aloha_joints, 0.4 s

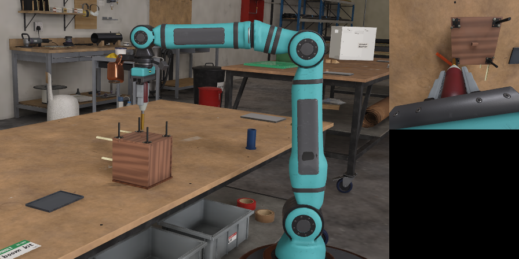R joints -24 -1 94 0 87 8, 597 233 265, 1 0 -100, -26 96 0, 34. Base. Camera -509 1653 555, 52 -83 -21, -84 -54 3
[-0.411, -0.023, 1.648, -0.001, 1.513, 0.145, 0.31, 0.000, 0.000, 0.000]

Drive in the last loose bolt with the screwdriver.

[-0.409, -0.021, 1.658, 0.000, 1.505, 0.144, 0.00, 0.000, 0.000, 0.000]
